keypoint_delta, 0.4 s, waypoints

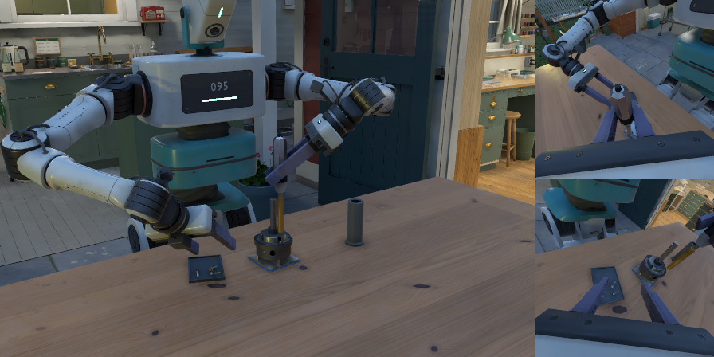R -124 462 993, 33 65 69, 94 -22 -24, 76. L 5 324 1046, -76 64 -2, -4 -1 100, 30. Base. Camera 540, 0 30 95, 100 1 0

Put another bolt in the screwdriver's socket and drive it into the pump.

R500489543472558400455567449 L491475476501501470499501529 B500500500
